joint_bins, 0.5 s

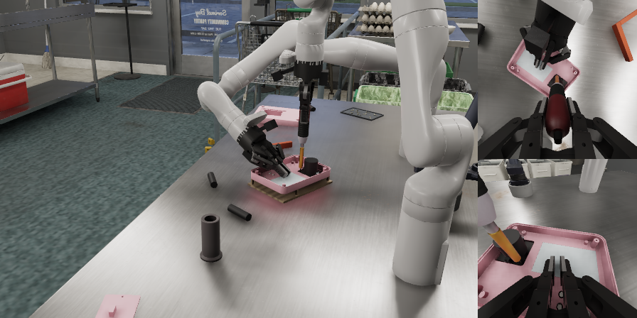R joints 11 80 -37 50 -7 94 129, 418 26 48, -80 29 -52, 34 94 0, 8. L joints 59 27 15 92 -8 61 -49, 371 -26 202, 1 -1 -100, 12 -99 1, 29. Camera 152 1186 579, 29 -87 -39, -95 -32 0

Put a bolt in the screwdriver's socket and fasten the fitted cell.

128 128 128 128 128 128 128 27 128 129 128 129 128 126 129 0
